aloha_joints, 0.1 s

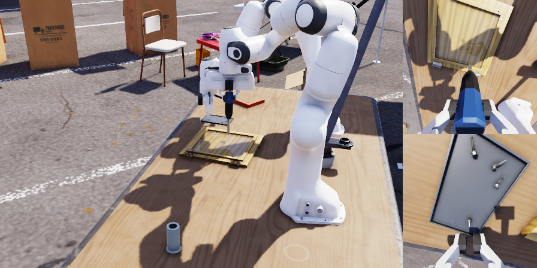R joints 2 27 4 132 -5 22 -9, 580 -302 47, 1 0 -100, -33 94 0, 9. L joints 0 -14 42 139 12 52 -46, 396 45 273, 0 0 -100, -98 -18 0, 32. Camera 34 1705 901, 25 -87 -43, -96 -28 0
[0.009, -0.244, 0.732, 2.434, 0.209, 0.903, -0.798, 0.40, 0.035, 0.465, 0.070, 2.299, -0.088, 0.377, -0.162, 0.11]

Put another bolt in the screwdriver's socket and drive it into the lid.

[-0.017, -0.144, 0.758, 2.262, 0.125, 0.985, -0.729, 0.00, 0.037, 0.449, 0.073, 2.278, -0.084, 0.418, -0.161, 0.12]
